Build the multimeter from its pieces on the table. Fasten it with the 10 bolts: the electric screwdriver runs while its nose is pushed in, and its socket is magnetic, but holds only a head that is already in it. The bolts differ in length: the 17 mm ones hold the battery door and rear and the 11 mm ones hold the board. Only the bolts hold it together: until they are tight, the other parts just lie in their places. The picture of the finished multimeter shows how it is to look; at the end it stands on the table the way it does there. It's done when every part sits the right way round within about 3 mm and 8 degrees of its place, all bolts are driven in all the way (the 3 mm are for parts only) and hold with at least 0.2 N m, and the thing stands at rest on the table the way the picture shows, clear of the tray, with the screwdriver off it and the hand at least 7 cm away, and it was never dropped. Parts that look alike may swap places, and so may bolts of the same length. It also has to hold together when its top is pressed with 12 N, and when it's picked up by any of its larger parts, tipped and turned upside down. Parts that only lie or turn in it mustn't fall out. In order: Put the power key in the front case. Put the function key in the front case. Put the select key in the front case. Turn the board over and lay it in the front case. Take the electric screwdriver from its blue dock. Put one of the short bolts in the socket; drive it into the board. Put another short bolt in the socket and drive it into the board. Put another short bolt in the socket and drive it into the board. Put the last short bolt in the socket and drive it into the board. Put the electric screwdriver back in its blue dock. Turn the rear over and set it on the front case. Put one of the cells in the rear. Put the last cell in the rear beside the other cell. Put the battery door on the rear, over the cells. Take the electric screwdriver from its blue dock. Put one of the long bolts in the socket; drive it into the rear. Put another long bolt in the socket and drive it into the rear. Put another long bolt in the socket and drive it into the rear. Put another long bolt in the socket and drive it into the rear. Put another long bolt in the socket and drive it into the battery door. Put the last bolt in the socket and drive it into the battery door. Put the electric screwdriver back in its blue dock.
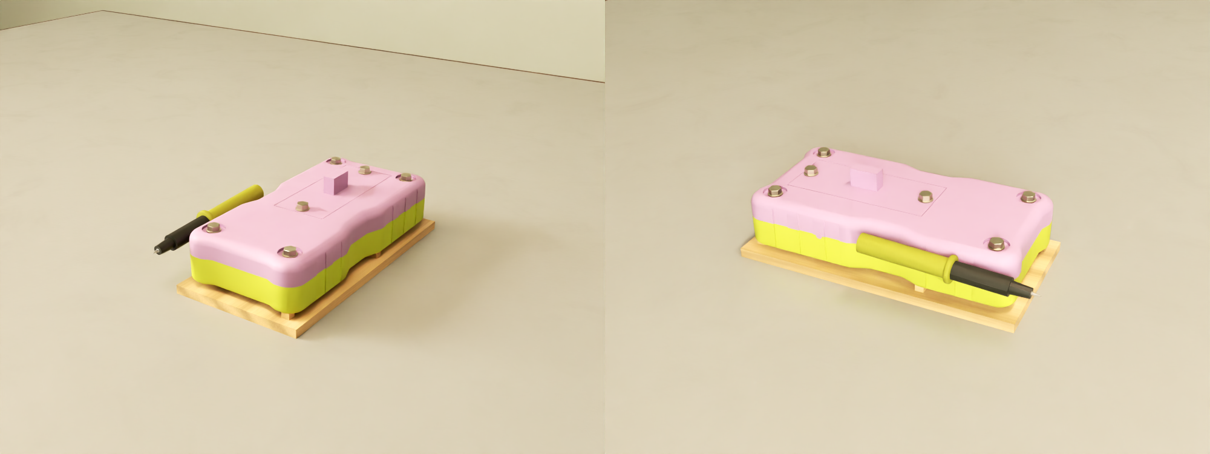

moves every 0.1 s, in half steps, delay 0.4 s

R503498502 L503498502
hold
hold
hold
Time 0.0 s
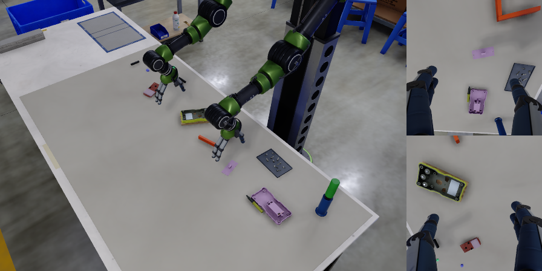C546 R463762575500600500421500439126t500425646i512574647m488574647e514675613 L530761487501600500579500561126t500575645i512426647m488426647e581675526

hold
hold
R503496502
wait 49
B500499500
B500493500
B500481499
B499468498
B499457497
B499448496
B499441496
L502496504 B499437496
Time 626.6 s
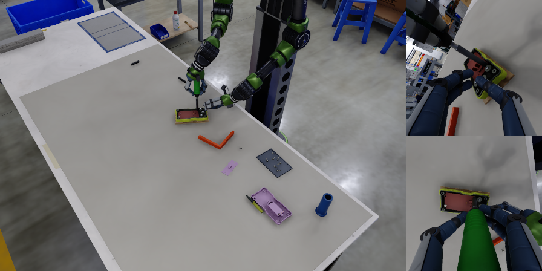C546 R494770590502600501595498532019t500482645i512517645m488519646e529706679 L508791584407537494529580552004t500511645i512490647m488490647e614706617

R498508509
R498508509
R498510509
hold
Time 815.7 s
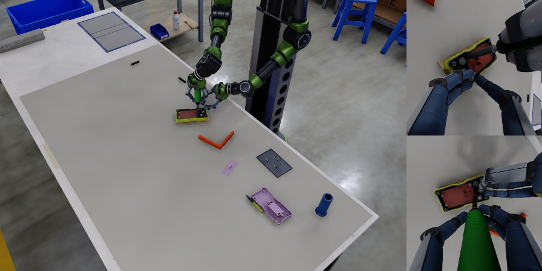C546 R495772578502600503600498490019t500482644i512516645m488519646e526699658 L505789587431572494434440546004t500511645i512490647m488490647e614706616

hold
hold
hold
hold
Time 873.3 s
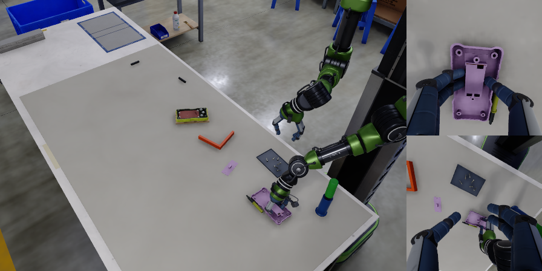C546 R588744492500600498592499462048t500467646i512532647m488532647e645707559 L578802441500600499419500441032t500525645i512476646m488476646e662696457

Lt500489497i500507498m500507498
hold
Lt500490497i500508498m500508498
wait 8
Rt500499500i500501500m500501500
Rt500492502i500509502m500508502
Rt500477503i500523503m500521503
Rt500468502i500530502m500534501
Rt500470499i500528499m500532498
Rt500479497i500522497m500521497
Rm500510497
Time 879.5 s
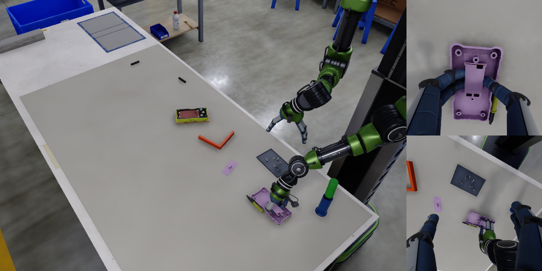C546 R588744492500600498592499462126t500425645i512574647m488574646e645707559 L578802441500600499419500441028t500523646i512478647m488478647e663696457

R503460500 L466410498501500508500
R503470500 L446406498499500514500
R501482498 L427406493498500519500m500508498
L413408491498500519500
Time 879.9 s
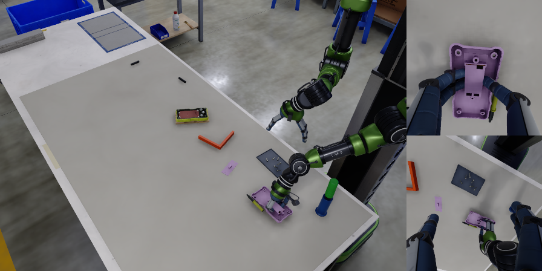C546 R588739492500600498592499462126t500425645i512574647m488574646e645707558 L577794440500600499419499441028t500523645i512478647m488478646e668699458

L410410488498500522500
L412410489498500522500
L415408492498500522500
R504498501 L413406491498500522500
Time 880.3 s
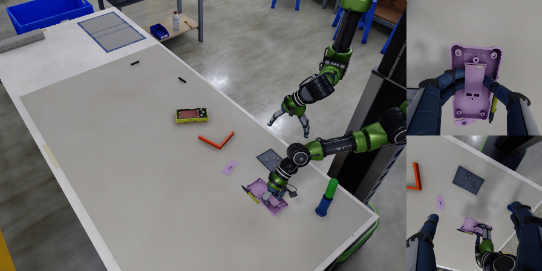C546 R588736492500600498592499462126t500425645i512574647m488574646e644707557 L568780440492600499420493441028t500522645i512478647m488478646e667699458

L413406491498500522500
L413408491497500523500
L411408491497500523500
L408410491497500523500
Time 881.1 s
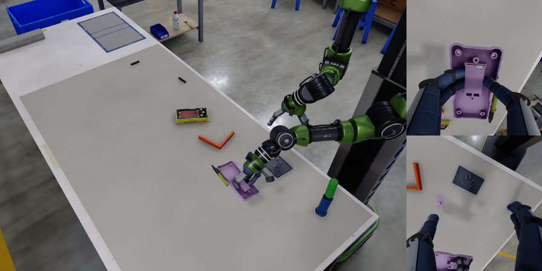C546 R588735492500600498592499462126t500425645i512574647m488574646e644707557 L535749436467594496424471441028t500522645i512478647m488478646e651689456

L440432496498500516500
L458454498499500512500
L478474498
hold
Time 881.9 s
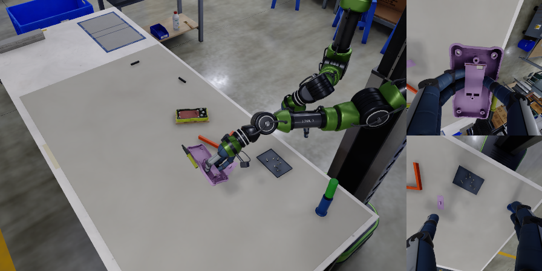C546 R588735492500600498592499462126t500425645i512574647m488574646e644707557 L511726434450586495431457442028t500522645i512478646m488478646e637676455

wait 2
R503500500
R503504500 L504502501
R503514500e498516499 L504512501e498514499
R503528500e500530497 L504526501e498528499
R503542500e500546497 L503540500e498544499
R503550500e500556497 L503550500e497552498
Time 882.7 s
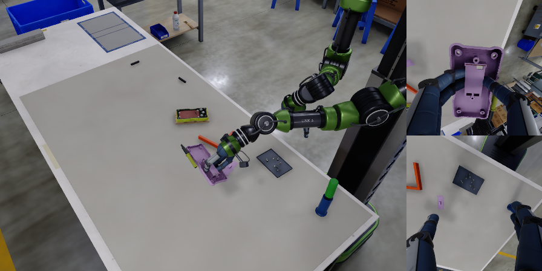C546 R588736492500600498592499462126t500425645i512574647m488574646e644707557 L511726434450586495431456442028t500522645i512478646m488478646e637676455

R503562500e500566497 L503562500e497562498
R503570500e500576497 L503570500e498574499
R503580500e500586497 L503578500e498584499
R504584501e498598496 L503582500e497594498
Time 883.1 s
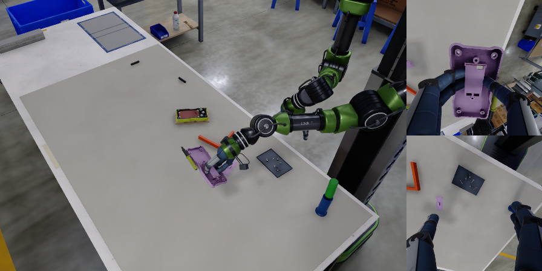C546 R588741492500600498592499462126t500425645i512574647m488574646e644713557 L511731435450586495431456442028t500522645i512478646m488478646e637682455

R504588501e497610495 L503586500e497606498
R504588501e496622492 L501588498m500509497e496616499
R503588502e495632491 L498588499e496626499
R503584502e495640491 L498582499e496632499
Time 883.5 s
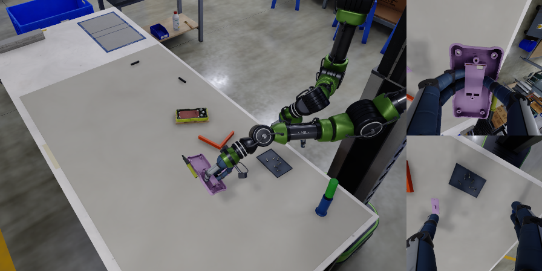C546 R588754492500600499592499462126t500425645i512574647m488574646e645723558 L511744435449586495431456442028t500522645i512478646m488478646e637692455

R503578502e494646488 L496576499e496638499
R503568502e493646487 L496570499e494640501
R503558502e491644485 L493562499e493636499
R503548502e492638484 L493550499e494630501
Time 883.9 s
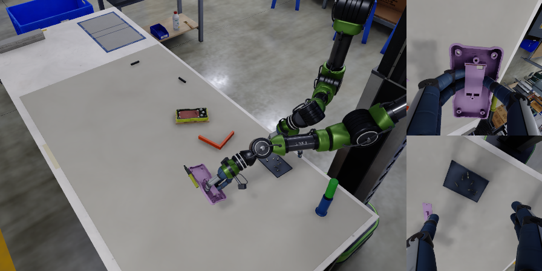C546 R588769492501600499592499462126t500425645i512574647m488574646e645733559 L512760434448585495432455443028t500523645i512478646m488478646e637703455

R504536501e491626485 L491536498e493618499
R504522501e491610485 L493522499e494602501
R504510501e491590485 Le494582501
Re493570487 Le494562501
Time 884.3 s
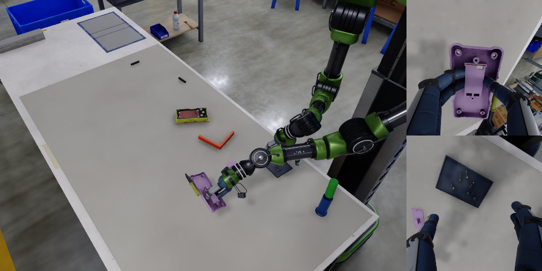C546 R588781492501600499592499461126t500425645i512574647m488574646e645743559 L512772434448585495432455443028t500523645i512478646m488478646e637713455

Re494550488 Le496542499
hold
hold
hold
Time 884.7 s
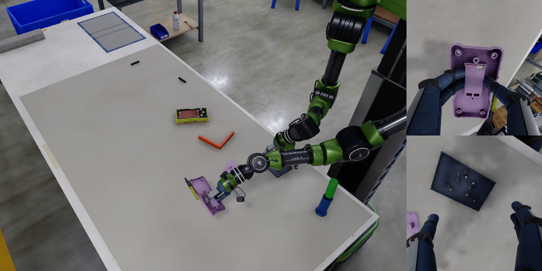C546 R588785492500600499592499462126t500425645i512574647m488574646e645753558 L511776434449586495431456442028t500523645i512478646m488478646e637723455

hold
hold
hold
hold
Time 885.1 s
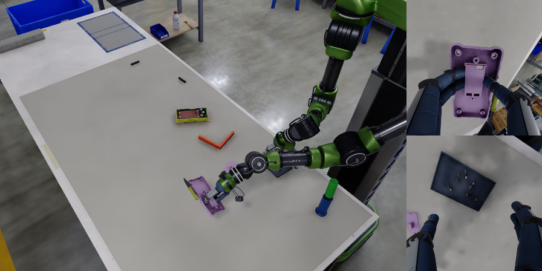C546 R588785492500600498592499462126t500425645i512574647m488574646e644757557 L511776434450586495431456442028t500523645i512478646m488478646e637726455

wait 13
L503496500502500501500
L500486497509496502500
L497474495519490505500
L491452488535482510500
L488434486550476514500
L487420485560470517500
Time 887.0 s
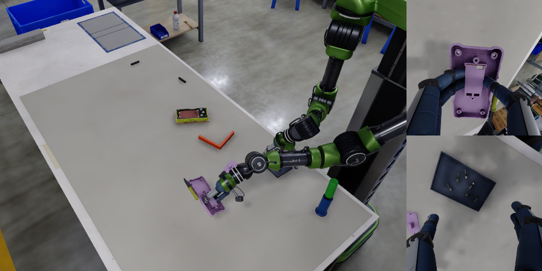C546 R588786492500600498592499462126t500425645i512574647m488574646e644757557 L511776434450586495431457442028t500523645i512478646m488478646e637726455

L488418486568468517500
L490424487569468516500
L490428487569468516500
L495436491569468513500
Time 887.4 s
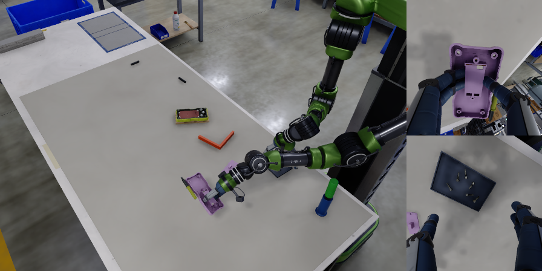C546 R588786492500600498592499462126t500425645i512574647m488574646e644757557 L509768433445583508441467426028t500523645i512478646m488478646e636724452

L501442493571468510500
L505448494572468508500
L507450491572470508500i500507498
L509454489571470507500
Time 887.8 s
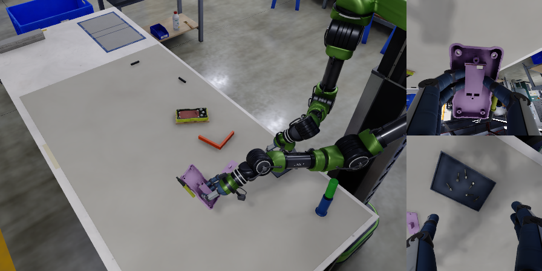C546 R588786492500600498592499462126t500425645i512574647m488574646e644757557 L506755431433569528459497409028t500523645i512478646m488478646e635723447

L510456490572470506500
L512458491572470503500
L513460493573472501500
L516462492572472498500
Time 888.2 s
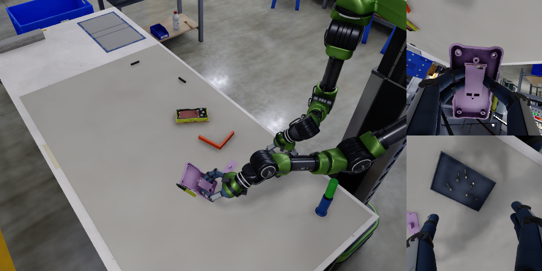C546 R588786492500600498592499462126t500425645i512574647m488574646e644757557 L506745430423550540476536410028t500523645i512478646m488478646e637723444

L519466492572474498500
L521472496574474497500
L524478496572476496500
L527480498573476494500
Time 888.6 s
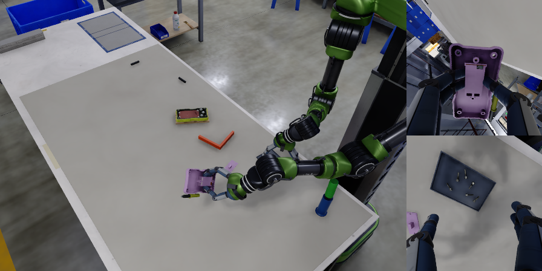C546 R588786492500600498592499462126t500425645i512574647m488574646e644757557 L508738429415531543491571430028t500523645i512478646m488478646e639725441

L528480499575478492500
L530484501574478490500
L530484498574480490500
L532492497574482490500m500508498
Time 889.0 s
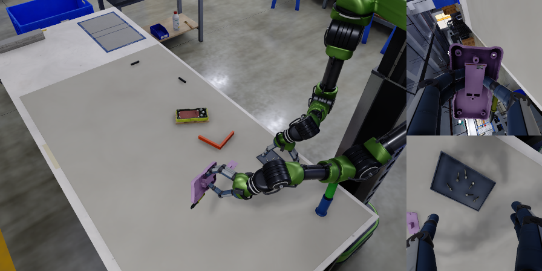C546 R588786492500600498592499462126t500425645i512574647m488574646e644757557 L511733428409515538501594467028t500523645i512478646m488479646e642727439

L537494496575482488500
L541498496574484487500
L544500499575486485500
L546504503574490484500
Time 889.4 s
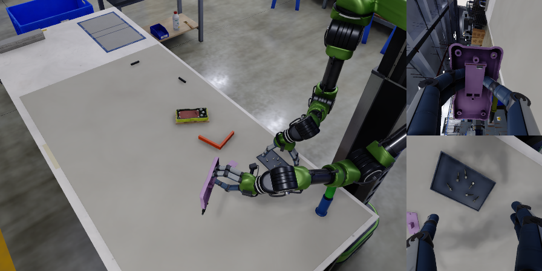C546 R588786492500600498592499462126t500425645i512574647m488574646e644757557 L515730427404505529509599512028t500523645i512478646m488479646e646731438

R500498500498500499500t500505500i500496500m500495500 L548508504575492482500
R493494489492498494500t500512500i500488500m500487500 L549512503575494482500
R483488476485494486500t500512500i500488500m500488500 L552516502576496481500
R467478454473488473500t500503501i500498501m500498501 L554520499576498481500
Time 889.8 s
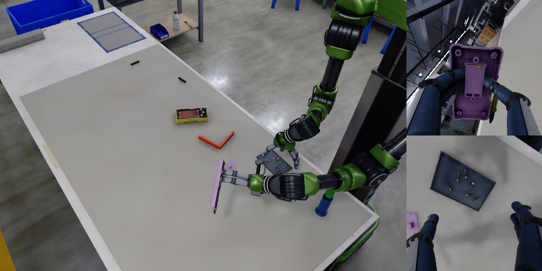C546 R588786492500600498592499462126t500425645i512574647m488574646e644757557 L522730427402502521513582555028t500523645i512478646m488479646e652736438

R453470437461484462500t500515502i500489502m500489502 L560524498574500480500
R442464424451480452500t500527501i500479502m500479502 L563530501574502480500
R438462421448480449500t500536498i500472500m500472500 L564534502574506480500
R437460415447478448500i500479499m500480499 L566540503573508481500
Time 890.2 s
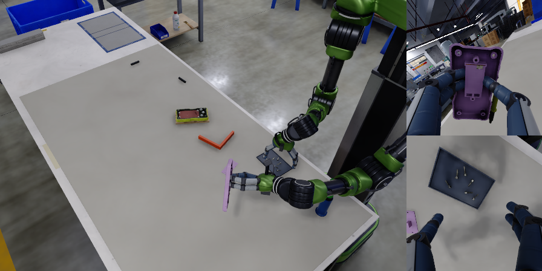C546 R586784489506600493593492464108t500437646i512562647m488562647e643757553 L530733427402505518518547586028t500523645i512478646m488478646e659741438

R435460411445478447500t500478498i500516498m500516498 L568544505573510481500
R433460410445478447500 L570550504570512481500
R432462409445478447500i500520498 L572554506568514482500
R436464409445478447500 L575564505562516485500
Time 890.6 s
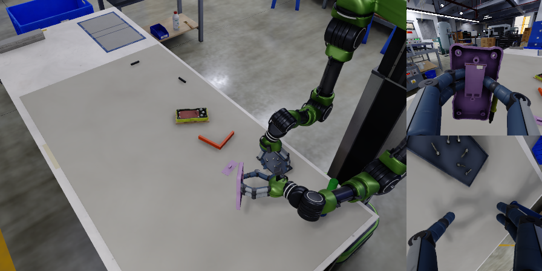C546 R577779475535588469589458482057t500466647i512541649m488540648e630756540 L541738427403509522523502597028t500523645i512478646m488478646e667745439

R441466410445480447500 L576570504560518486500
R445466411447482448500 L573568504555518488500
R448468414450482451500 L569562503553516488500
R462472419455484457500 L558548504541514489500
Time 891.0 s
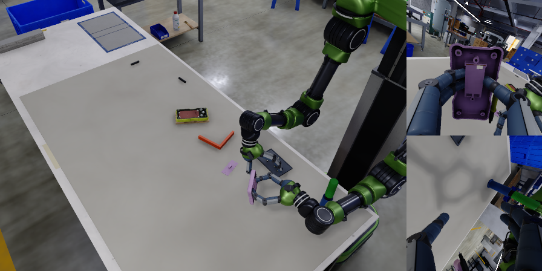C546 R566772459565559452571431511101t500441646i512559647m488558647e610750530 L553747428406509533527459587028t500523645i512478646m488478646e675749440

R478476427462486465500 L543538503532510492500
R499484446476492476500 L526520503518506496500
R514490465487496487500 L513510503
R517496485
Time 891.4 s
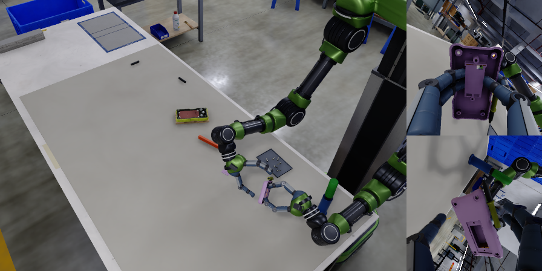C546 R556765444584519449544421543104t500439645i512560647m488560647e590738521 L565759429411504545530431566028t500523645i512478646m488478646e679751441

R512498494
hold
hold
hold
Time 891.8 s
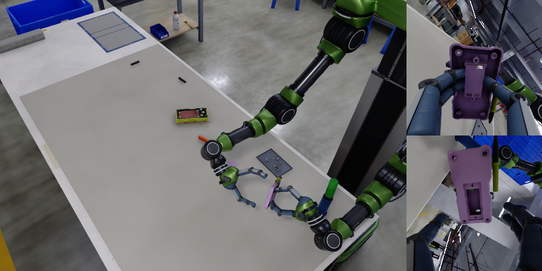C546 R555762435588500452530423556104t500439645i512560647m488560647e584732515 L570763429412501548530423557028t500523645i512478646m488478646e680751441

hold
hold
hold
hold
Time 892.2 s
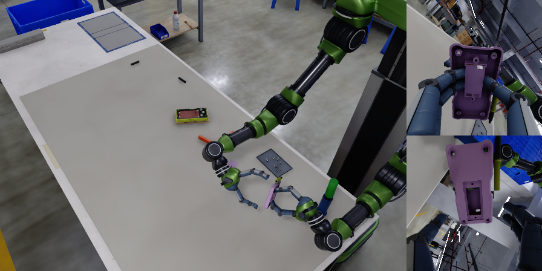C546 R556762434588500452531423556104t500439645i512560647m488560647e585732515 L570763429412501548531424557028t500523645i512478646m488478646e680751441

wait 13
R506500502t500502500i500499500m500499500
R513502500t500506501i500496501m500496501
R522504497500498500500t500511501i500492501m500493501
R533502493498498499500t500499500i500499500m500499500
R539502492
R537500491498498499500m500503499
R530498491
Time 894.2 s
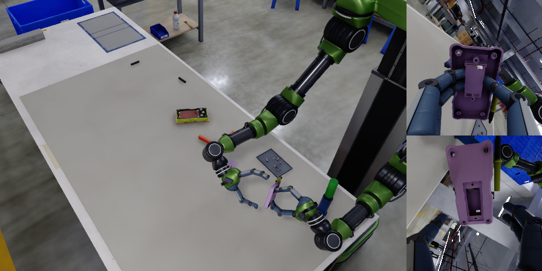C546 R557762434588500452531423556098t500443646i512558647m488558647e586733515 L570763429412501548531424557028t500523645i512478646m488478646e680751441

R523498493
R517498495
hold
Lm500509497
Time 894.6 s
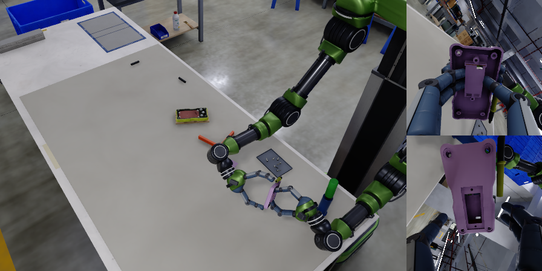C546 R562763433588499453530423557099t500441646i512557647m488558647e590736516 L570763429412501548531424557028t500523645i512478646m488478646e680751441

hold
hold
Li500507499
hold
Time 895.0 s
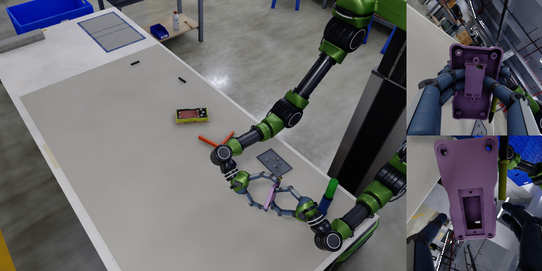C546 R565763432589499454529424557100t500441646i512558647m488558647e591737516 L570763429412501548531424557028t500523645i512478646m488478646e680751441

Rt500507500i500494500m500493500
Rt500512500i500489500m500488500 Li500507498
Rt500512500i500489500m500488500
Rt500506500i500496500m500496500
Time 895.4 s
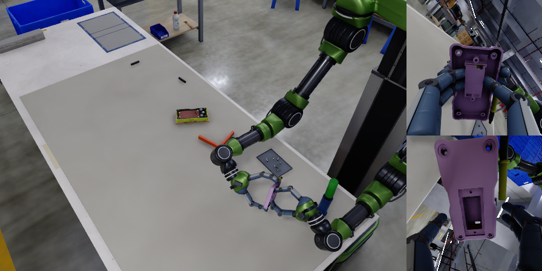C546 R565763432589499454529424557100t500441646i512558647m488558647e591737516 L570763429412501548531424557028t500523645i512478647m488478646e680751441

Rt500502500
Rt500506500i500497500m500497500
Rt500510500i500494500m500493500
Rt500510500 Lm500508498
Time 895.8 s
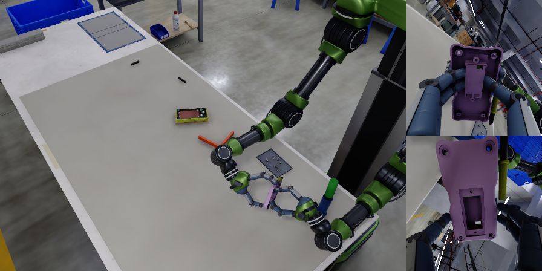C546 R565763432589499454529424557079t500451645i512547647m488547647e591737516 L570763429412501548531424557028t500523645i512478647m488479646e680751441

Rt500513500i500491500m500490500
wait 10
Lt500493498i500505498m500506498
Lt500498500i500502500m500502500
Lt500501500i500499500m500499500
Lt500502500i500498500m500498500
Lt500503500i500496500m500497500
Li500497500m500497500
Lm500498500
hold
Lm500499500
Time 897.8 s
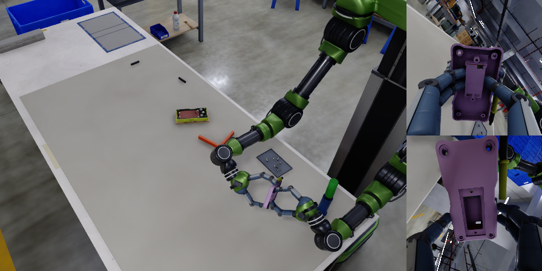C546 R565763432589499454529424557079t500451645i512547647m488547647e591737516 L570763429412501548531424557034t500526646i512475647m488476646e680751441

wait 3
L503498500
L510498497
L519498492
L534498486
L546498477
L547498479
L538496481
